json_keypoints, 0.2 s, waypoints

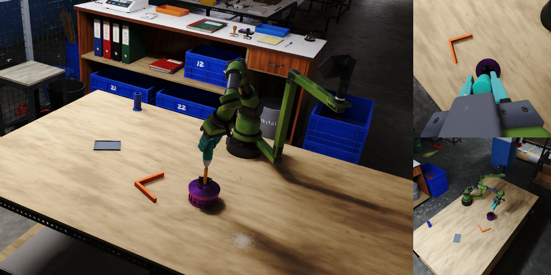R 337 324 244, 11 -39 -92, -96 -27 0, 37. Camera 853 1462 948, -36 -80 -47, -93 36 10
{"arm": {"points": [323.7, 370.0, 354.3, 364.4, 331.4, 244.4, 309.1, 316.1, 244.3]}}

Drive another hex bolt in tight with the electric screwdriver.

{"arm": {"points": [320.5, 369.0, 368.8, 343.1, 325.7, 258.7, 323.4, 320.3, 258.7]}}
